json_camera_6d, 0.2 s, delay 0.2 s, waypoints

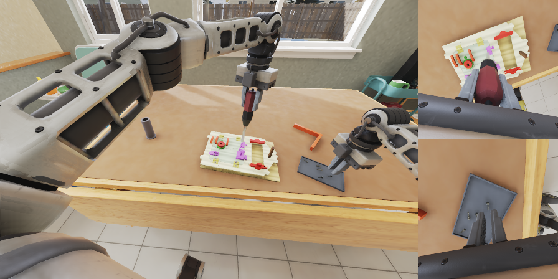R 445 105 495, 0 74 67, 2 67 -74, 11. L 141 -120 485, 1 74 67, 71 46 -53, 34. Base. Head 20 42. Camera 458, 0 -74 -67
{"right": {"position": [0.445, 0.105, 0.495], "rotation": [1.000, -0.011, 0.014, 0.018, 0.671, -0.742], "gripper": 0.011}, "left": {"position": [0.141, -0.120, 0.485], "rotation": [0.700, -0.487, 0.522, 0.714, 0.464, -0.525], "gripper": 0.034}, "base": [0.000, 0.000, 0.000], "head": [0.342, 0.732]}

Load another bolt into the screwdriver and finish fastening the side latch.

{"right": {"position": [0.445, 0.105, 0.494], "rotation": [0.985, 0.118, -0.129, -0.175, 0.661, -0.730], "gripper": 0.014}, "left": {"position": [0.141, -0.121, 0.483], "rotation": [0.700, -0.494, 0.516, 0.714, 0.454, -0.533], "gripper": 0.000}, "base": [0.000, 0.000, 0.000], "head": [0.342, 0.732]}
